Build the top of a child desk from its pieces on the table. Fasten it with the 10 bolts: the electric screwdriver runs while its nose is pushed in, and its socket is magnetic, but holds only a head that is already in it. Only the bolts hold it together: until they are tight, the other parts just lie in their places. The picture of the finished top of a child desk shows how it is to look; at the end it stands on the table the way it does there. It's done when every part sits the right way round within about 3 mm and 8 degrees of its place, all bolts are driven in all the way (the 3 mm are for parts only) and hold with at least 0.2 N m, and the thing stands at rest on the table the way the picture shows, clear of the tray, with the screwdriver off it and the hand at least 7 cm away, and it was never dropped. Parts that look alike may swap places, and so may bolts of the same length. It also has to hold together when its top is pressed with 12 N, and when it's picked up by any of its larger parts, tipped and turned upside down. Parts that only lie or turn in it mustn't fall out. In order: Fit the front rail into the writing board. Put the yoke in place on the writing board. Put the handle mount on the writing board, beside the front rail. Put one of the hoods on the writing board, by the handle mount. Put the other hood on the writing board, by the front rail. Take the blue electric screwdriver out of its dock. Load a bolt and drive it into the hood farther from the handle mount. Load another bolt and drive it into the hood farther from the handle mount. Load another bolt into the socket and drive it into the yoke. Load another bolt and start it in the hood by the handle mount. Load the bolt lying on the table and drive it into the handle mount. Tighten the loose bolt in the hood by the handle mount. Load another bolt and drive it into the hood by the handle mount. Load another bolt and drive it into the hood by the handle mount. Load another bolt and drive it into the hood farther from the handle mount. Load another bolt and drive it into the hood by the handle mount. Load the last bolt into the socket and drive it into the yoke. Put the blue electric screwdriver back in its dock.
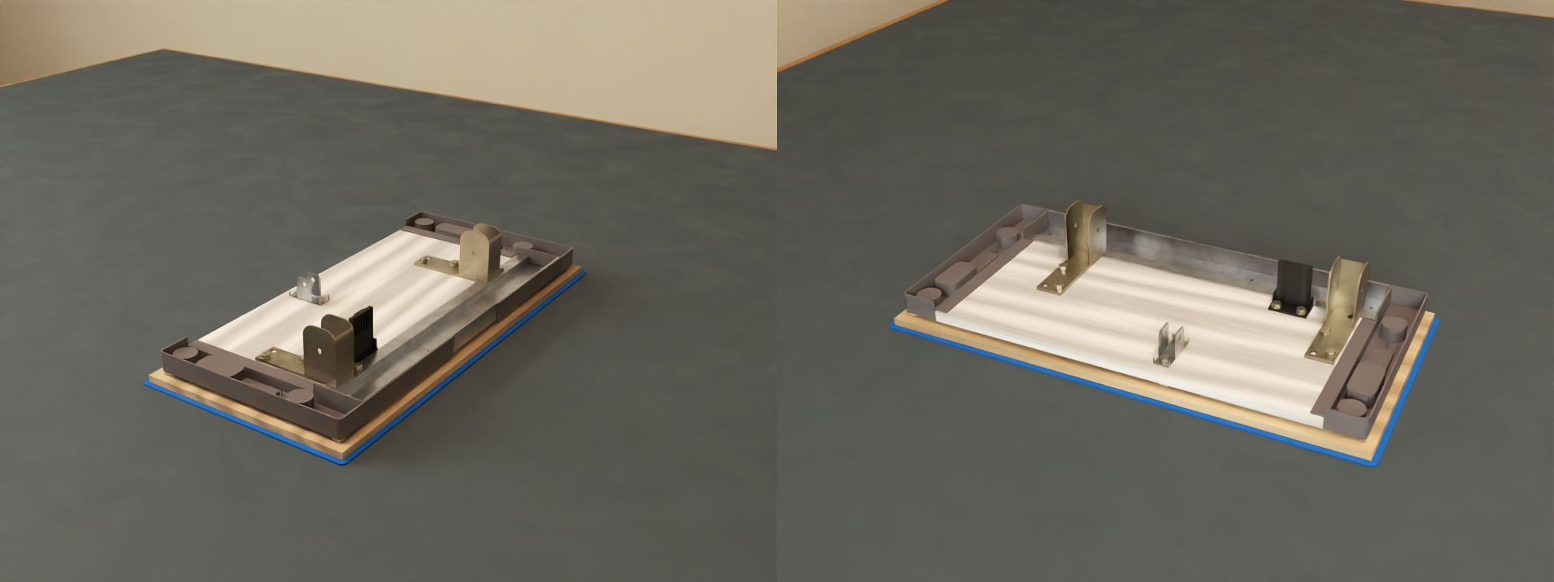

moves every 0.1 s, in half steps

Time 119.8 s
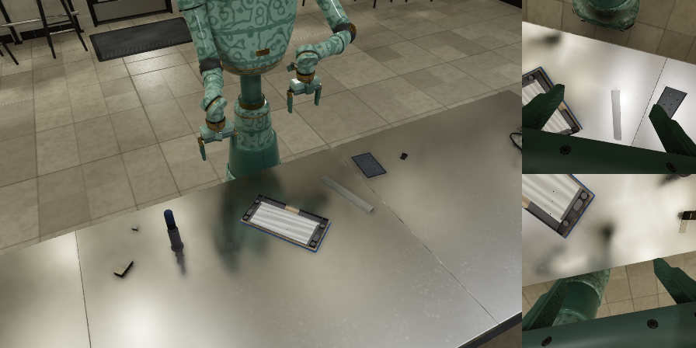C543 R453737522500600500409500458110e444686595 L534723576500600500591500542110e578671633

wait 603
E502493
E510471
E520442
E528420
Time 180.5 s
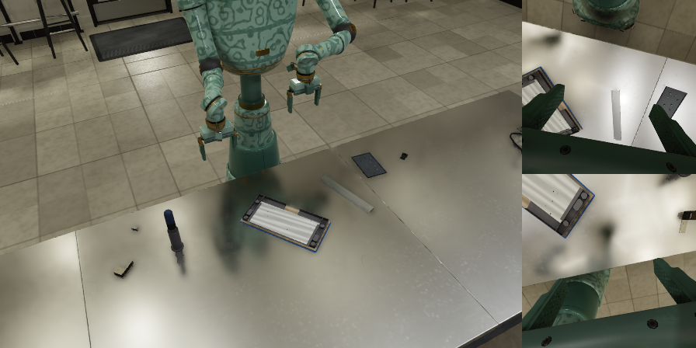C543 R453737522500600500409500458110e444686595 L534723576500600500591500542110e578671633

E529419
E521440
hold
hold
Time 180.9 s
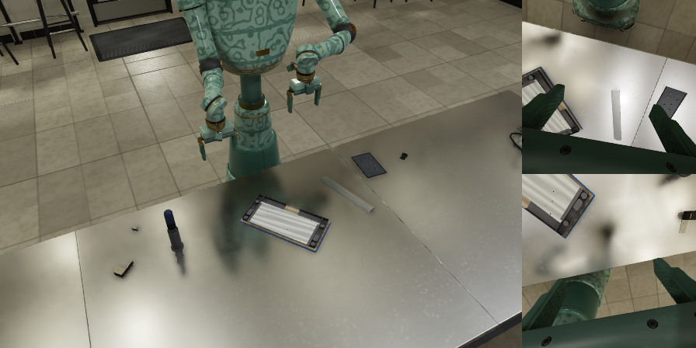C543 R453737522500600500409500458110e444686595 L534723576500600500591500542110e578671633

hold
hold
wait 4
R498500499499496502500
R494498493496490505500
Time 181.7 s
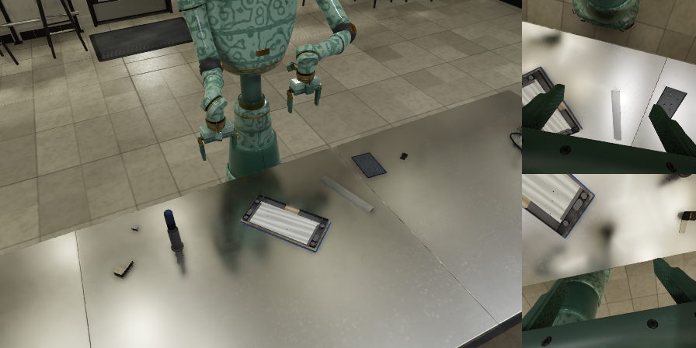C543 R453737522500600500409500457110e444686595 L534723576500600500591500542110e578671633

R488498483490482507500
R484498477486472511500
R480496471484462517500
R480492462480454520500
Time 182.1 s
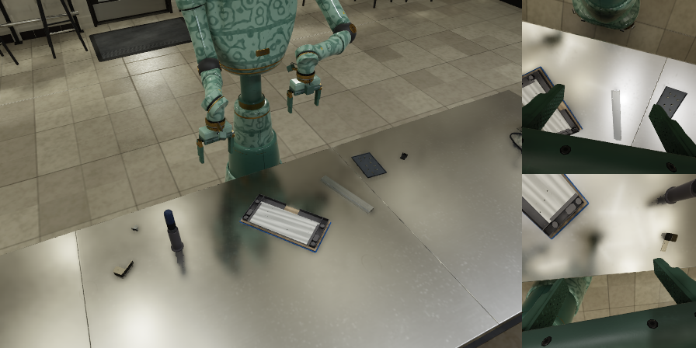C543 R450737517492599490421487440110e442687595 L534723576500600500591500542110e578671633

R481488454476444524500
R484482449473436530500
R491476443471428535500
R500470438470418541500
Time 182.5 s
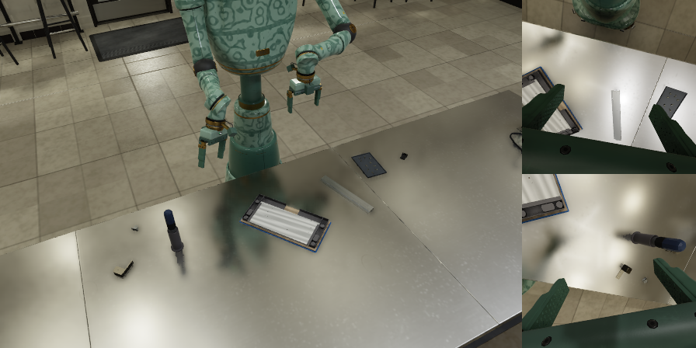C543 R447733506481592465463460416110e437688596 L534723576500600500591500542110e578671633

R514464436469410548500
R531458437466400555500
R552452440463388567500
R572450447461380581500
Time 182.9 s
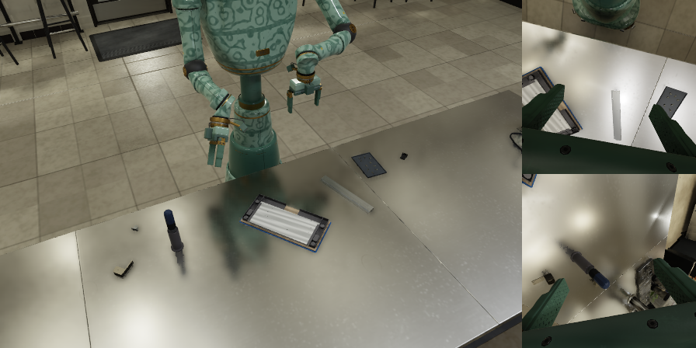C543 R454724492486571431547443433110e427688594 L534723576500600500591500542110e578671633

R585458462460376594500e433488474
R585472477458374606500
R570490490458378617500e423470452
R546506501453386622500
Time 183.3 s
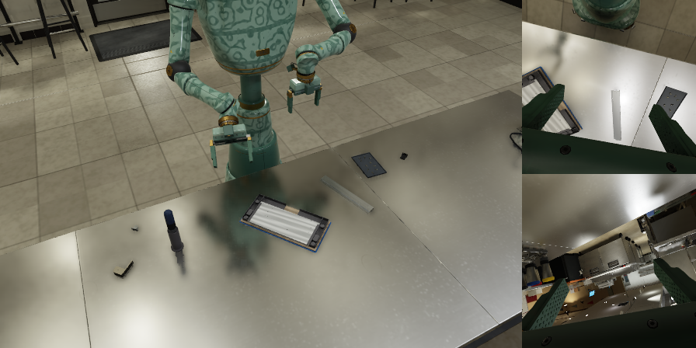C543 R470718487512548413599491508110e412684586 L534723576500600500591500542110e578671633

R529516509447386625500e420450444
R522510510438384626500
R531488510429384613500e440436438
R551454512423386592500
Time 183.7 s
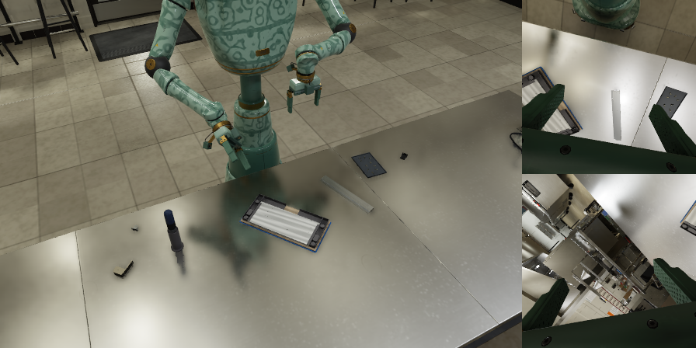C543 R478720489551537422516585551110e397672573 L534723576500600500591500542110e578671633

R580416517423394564500
R598384525424402540500
R603366538425408525500e511460452
R598358551424412518500
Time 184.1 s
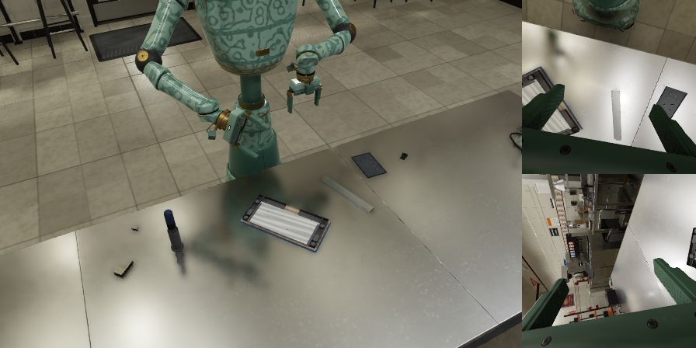C543 R497698494586526456465593486110e395661561 L534723576500600500591500542110e578671633

R585358560424418512500 L499498502
R566374567427424511500e523456455
R547390570430428510500
R529406566431434511500
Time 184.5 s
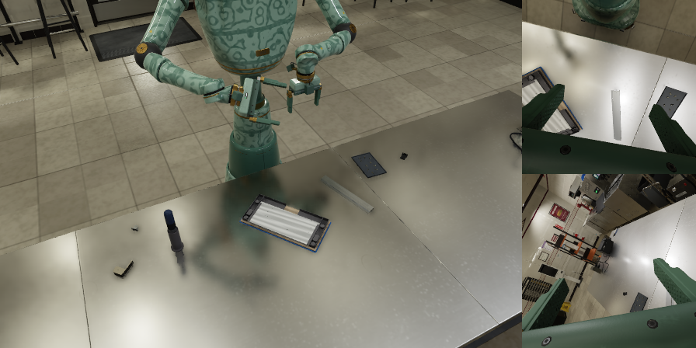C543 R512671508598521498485564424110e399652552 L534723576500600500591500542110e578671633

R514424561435438512500
R504438554437442513500
R494450546442450511500
R488460536449456510500
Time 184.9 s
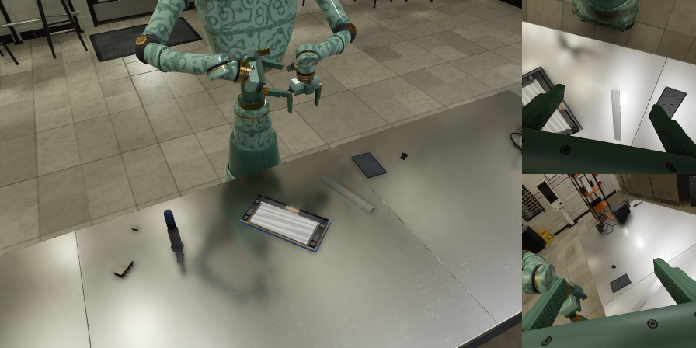C543 R513657520590536525518522404110e403643546 L534723576500600500591500542110e578671633

R483466527453460512500
R485472519458466510500
R485480513465472508500
R487484509473476507500
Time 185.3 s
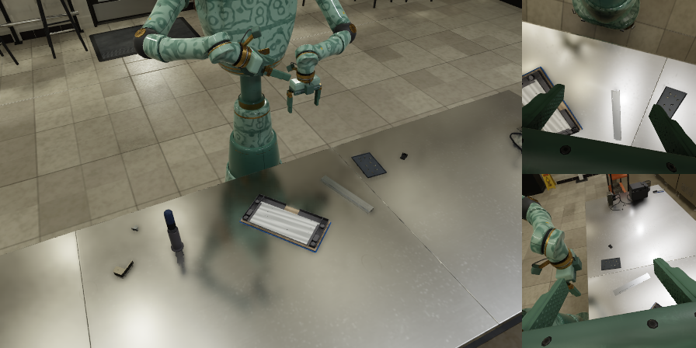C543 R510652524580550533540496408110e404637543 L534723576500600500591500542110e578671633

R489488506480482506500
R491492505487490505500
R495496502492494503500
R497498501
